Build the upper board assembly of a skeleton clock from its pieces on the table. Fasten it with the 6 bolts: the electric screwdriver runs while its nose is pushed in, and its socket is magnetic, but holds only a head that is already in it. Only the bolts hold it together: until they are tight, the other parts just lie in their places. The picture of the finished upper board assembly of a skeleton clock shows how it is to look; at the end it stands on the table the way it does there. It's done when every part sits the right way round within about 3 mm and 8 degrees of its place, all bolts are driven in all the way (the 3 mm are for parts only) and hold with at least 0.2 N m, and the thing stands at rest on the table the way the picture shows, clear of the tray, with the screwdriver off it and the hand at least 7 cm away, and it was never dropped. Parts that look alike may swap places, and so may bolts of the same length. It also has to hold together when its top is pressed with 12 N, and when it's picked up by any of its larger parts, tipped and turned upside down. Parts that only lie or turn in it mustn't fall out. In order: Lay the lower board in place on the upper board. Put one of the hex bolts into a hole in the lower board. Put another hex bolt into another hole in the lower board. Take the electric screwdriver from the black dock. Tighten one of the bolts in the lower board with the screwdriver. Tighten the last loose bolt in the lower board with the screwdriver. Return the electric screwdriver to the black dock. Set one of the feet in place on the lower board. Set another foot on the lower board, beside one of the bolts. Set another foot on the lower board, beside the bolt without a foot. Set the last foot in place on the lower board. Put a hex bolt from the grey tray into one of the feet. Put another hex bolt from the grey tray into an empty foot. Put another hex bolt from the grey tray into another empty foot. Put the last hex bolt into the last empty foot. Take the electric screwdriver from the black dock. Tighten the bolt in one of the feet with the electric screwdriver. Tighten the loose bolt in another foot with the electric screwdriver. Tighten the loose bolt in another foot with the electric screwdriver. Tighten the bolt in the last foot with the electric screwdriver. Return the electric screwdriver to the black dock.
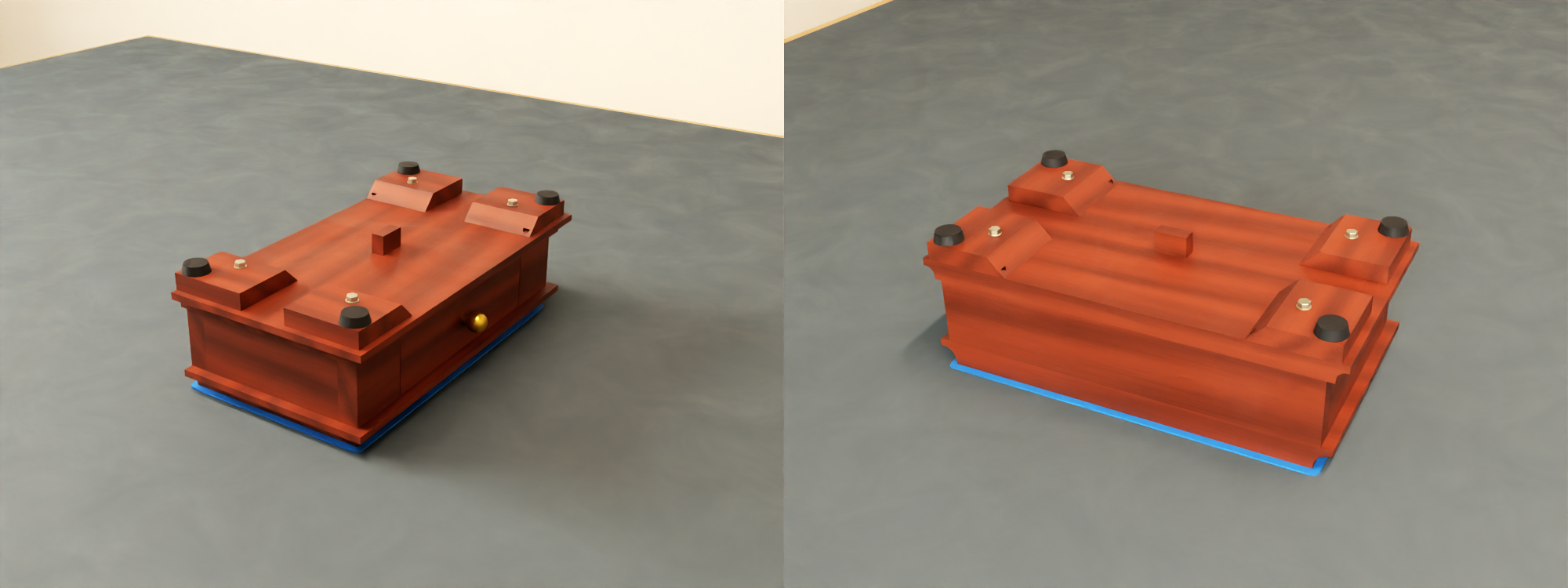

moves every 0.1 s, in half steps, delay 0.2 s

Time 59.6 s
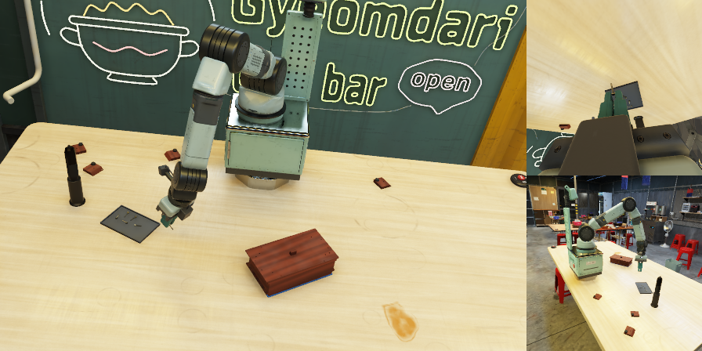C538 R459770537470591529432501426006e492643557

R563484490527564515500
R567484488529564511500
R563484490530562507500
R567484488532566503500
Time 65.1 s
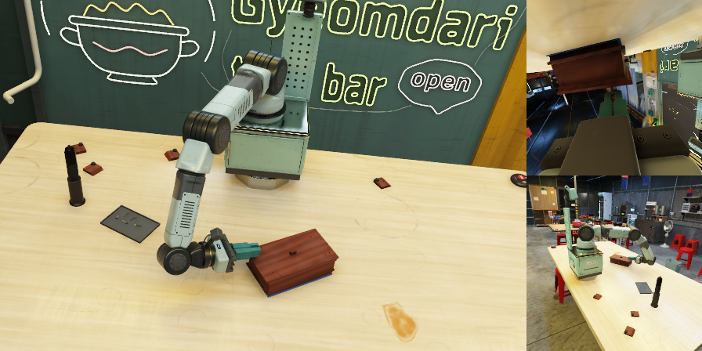C538 R523767513592516536463500593006e484695544

R500506500
R500508500
R500508500
hold
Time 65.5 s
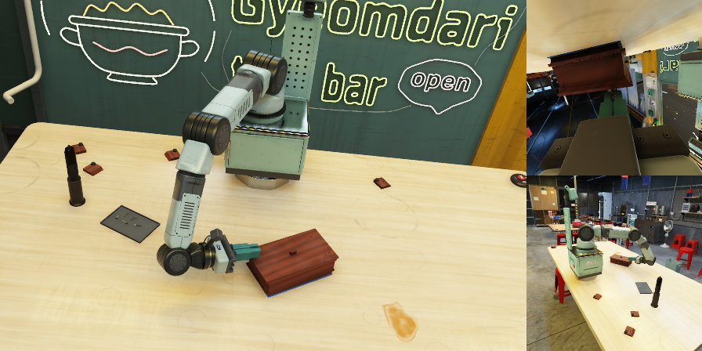C538 R523768513592516536463500593006e484696544

R500502500
R500502500
R500504500
hold
hold
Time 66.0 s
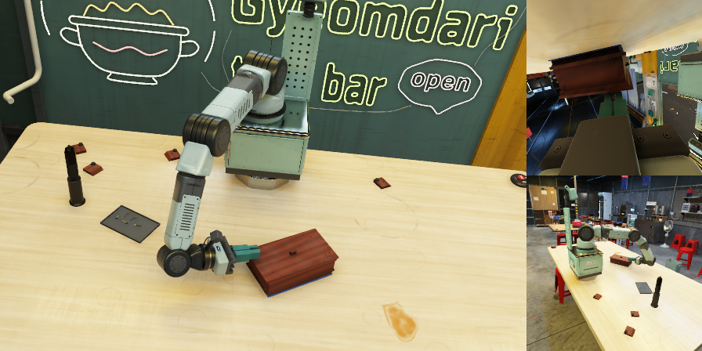C538 R523769513592516536463500593006e484697544

R500502500
R500504500
hold
R500500500
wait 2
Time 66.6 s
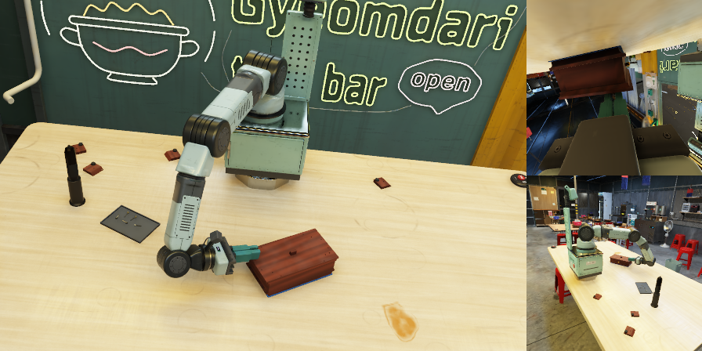C538 R522769513592516536463500593006e484698544

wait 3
R500500500500500500514
R500500500500500500506
hold
hold
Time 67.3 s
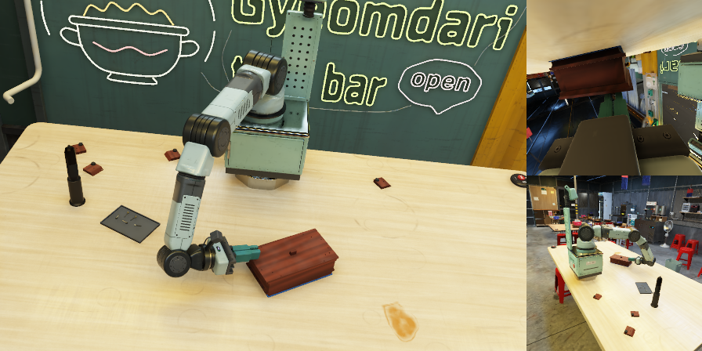C538 R523769513592516536463500593006e484697544

hold
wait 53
R500498500
R500486500
R498468500500502500518
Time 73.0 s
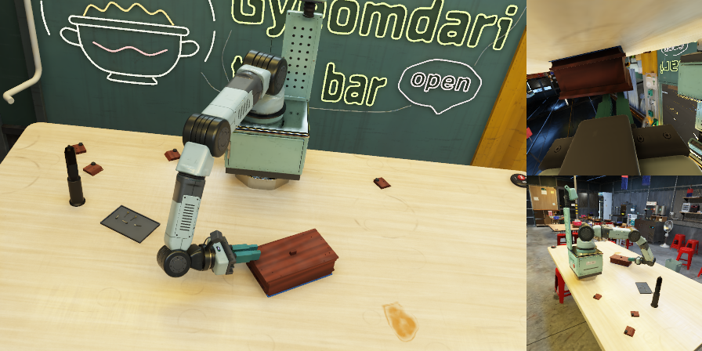C538 R523769513592516536463500593012e484698544

R484454505497512508500
R463448513495524516500
R436466518494540526500
R416492522495552534500
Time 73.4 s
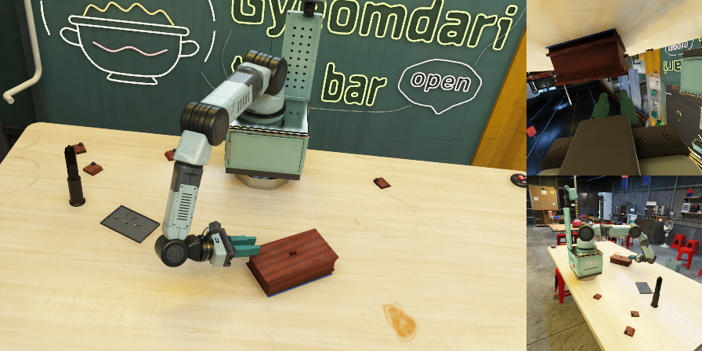C538 R520762514593520531469500595030e482689544

R405510527499558538500
R407514530502556538500
R403520531506556539500
R401522531510558539500
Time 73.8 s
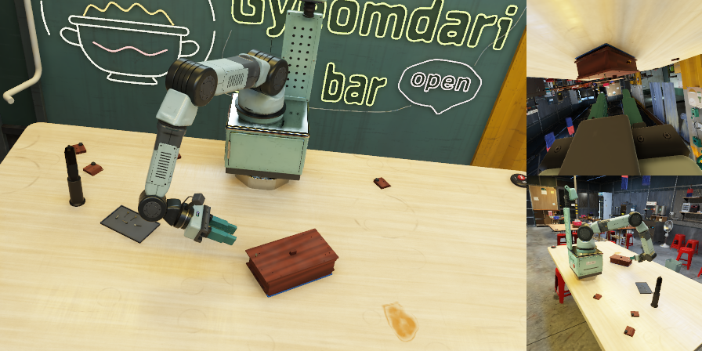C538 R503760519590542495505500600030e473666554

R398522535515558537500e496440540
R400518535517556536500
R396518537521558534500
R398518539523556530500
